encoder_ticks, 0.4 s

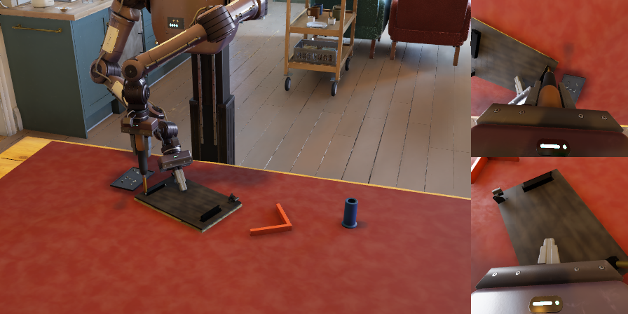R joints 17 23 -75 86 1 -34 -144, 400 71 31, 46 46 -76, 71 -71 0, 0. L joints 91 -2 -120 78 -60 7 -8, 455 -43 177, 0 0 -100, 0 -100 0, 34. Torso joints 861. Base. Camera 1922 746 1007, -85 -27 -46, -30 95 -1
2240,2305,1200,3023,2054,1662,405,0,3086,2026,681,2939,1360,2124,1956,34,861,0,0,2048

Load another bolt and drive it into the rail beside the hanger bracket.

2240,2301,1199,3014,2051,1663,406,0,3085,2023,681,2934,1359,2127,1954,0,861,0,0,2048
